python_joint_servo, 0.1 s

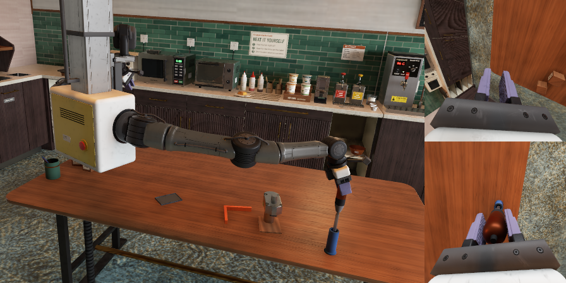R joints 77 66 -60 29 -115 72 15, 489 -851 283, 23 -31 -92, -80 -59 0, 36. L joints 81 66 -52 113 68 -100 -38, 526 403 469, 55 15 -82, -79 -21 -57, 20. Torso joints 359. Base. Camera -808 -1176 867, 76 56 -33, 61 -79 6
right.servo_j([1.336, 1.154, -1.039, 0.500, -2.001, 1.248, 0.259])
right.gripper.move(0.036)
left.servo_j([1.415, 1.147, -0.908, 1.965, 1.180, -1.739, -0.657])
left.gripper.move(0.020)
torso.move(0.359)
base.move(0.000, 0.000, 0.000)

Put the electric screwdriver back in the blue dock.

right.servo_j([1.288, 1.147, -1.034, 0.487, -1.978, 1.209, 0.259])
right.gripper.move(0.026)
left.servo_j([1.415, 1.146, -0.909, 1.965, 1.179, -1.738, -0.657])
